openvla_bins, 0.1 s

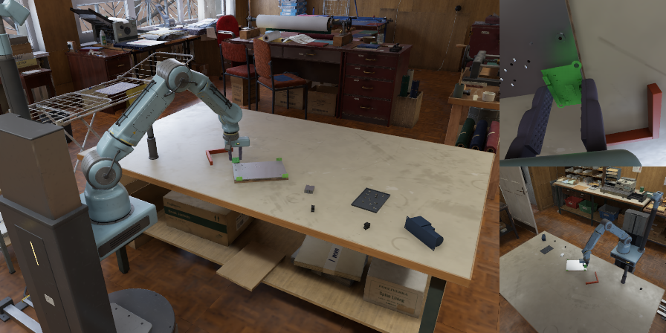R -78 -40 1721, 1 90 44, -99 7 -11, 31. Base. Camera 1543, -2 -90 -44

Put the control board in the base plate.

130 132 127 129 130 129 75 128 128 128
